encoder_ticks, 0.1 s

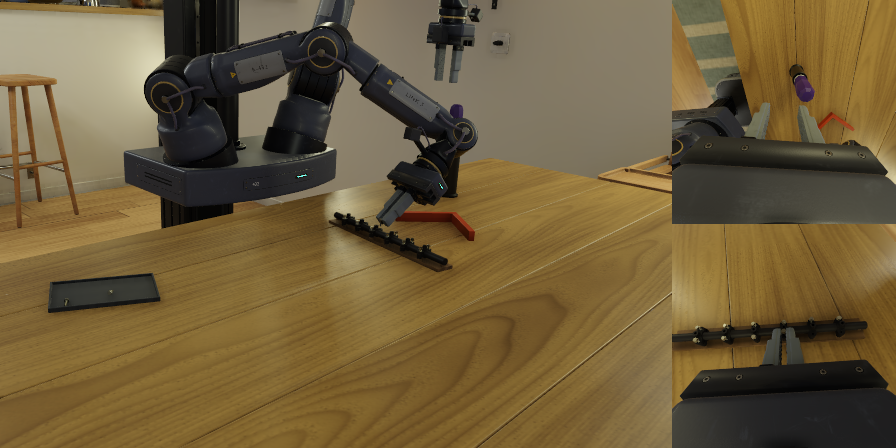R joints -34 84 -11 48 -39 99 -38, 523 -41 40, -14 -75 -64, -99 17 3, 6. L joints -33 1 -41 98 -20 79 -105, 372 339 283, -1 -1 -100, 98 -18 -1, 38. Torso joints 456. Base. Camera 1264 -976 397, -65 70 -30, 72 69 5
1657,3006,1927,2589,1604,3175,1615,6,1670,2060,1580,3160,1825,2952,853,38,456,0,0,2048

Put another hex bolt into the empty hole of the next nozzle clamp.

1658,3011,1927,2588,1604,3172,1616,0,1670,2060,1580,3160,1825,2952,854,38,456,0,0,2048
